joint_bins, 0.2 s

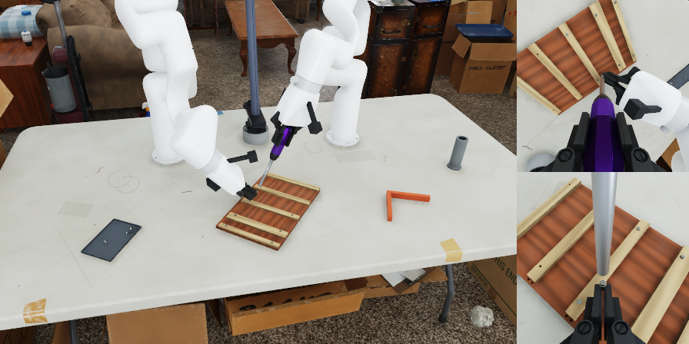R joints 1 9 17 142 70 39 -132, 432 -102 74, 0 66 -75, 100 0 0, 2. L joints 18 -5 17 123 24 50 43, 433 -2 253, 2 -37 -93, 36 -86 35, 27. Camera 1471 -266 861, -81 15 -56, 18 98 0

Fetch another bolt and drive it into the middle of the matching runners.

128 128 128 128 128 128 128 0 129 130 129 129 128 125 128 4
